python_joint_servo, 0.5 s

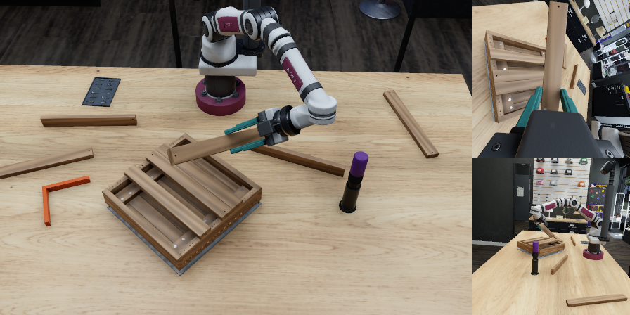R joints -29 54 54 -95 139 26, 432 68 244, -14 -81 -57, -71 -32 63, 37. Camera 1241 123 1080, -67 -4 -74, -5 100 -1
arm.servo_j([-0.515, 0.943, 0.948, -1.659, 2.428, 0.460])
arm.gripper.move(0.037)

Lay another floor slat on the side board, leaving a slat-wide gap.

arm.servo_j([-0.351, 0.792, 1.050, -1.386, 2.307, -0.093])
arm.gripper.move(0.028)
